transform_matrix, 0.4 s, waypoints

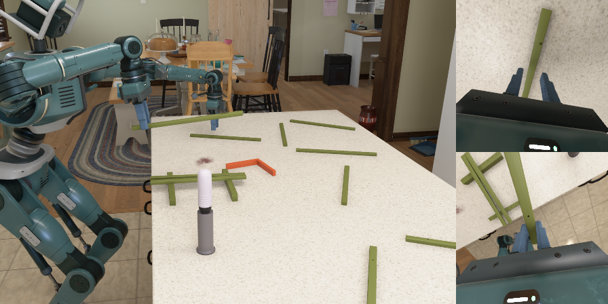R 443 -266 262, 17 -1 -99, 0 -100 1, 17. L 546 420 54, 0 0 -100, 10 100 0, 36. Base. Camera 794 -1459 622, -9 94 -34, 99 10 0
right matrix: 0.985 0.003 0.171 0.443 0.004 -1.000 -0.007 -0.266 0.171 0.008 -0.985 0.262; gripper: 0.017
left matrix: -0.995 0.100 0.003 0.546 0.100 0.995 -0.002 0.420 -0.004 -0.002 -1.000 0.054; gripper: 0.036
base: 0.000 0.000 0.000

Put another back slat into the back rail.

right matrix: 0.985 0.003 0.173 0.443 0.004 -1.000 -0.007 -0.266 0.173 0.008 -0.985 0.262; gripper: 0.000
left matrix: -0.995 0.100 0.003 0.546 0.100 0.995 -0.002 0.420 -0.004 -0.002 -1.000 0.014
